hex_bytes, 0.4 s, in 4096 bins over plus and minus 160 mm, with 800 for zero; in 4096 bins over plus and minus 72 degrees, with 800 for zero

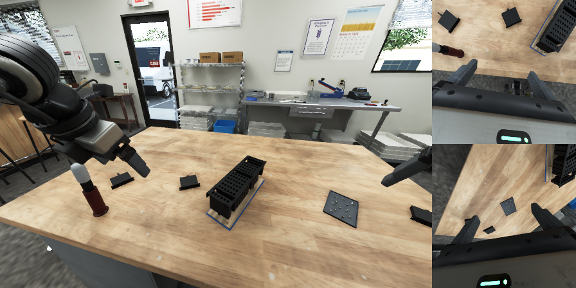R 339 182 149, 9 91 41, -63 -27 73, 110. L -210 188 269, 9 91 41, 94 6 -33, 108. Base. Camera 476, 0 45 89, 100 0 0

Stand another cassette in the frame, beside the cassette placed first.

7F17657D980D7F28280008618708277E680182A04F8008007FE
